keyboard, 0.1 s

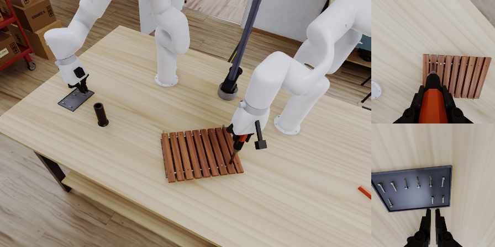R -428 827 851, 19 98 -8, 54 -4 84, 8. L 242 651 480, 1 100 0, -97 1 -23, 31. Camera 887, 6 78 62, 100 -8 0

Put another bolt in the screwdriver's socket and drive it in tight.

R> d1 f6 j1 L> x31
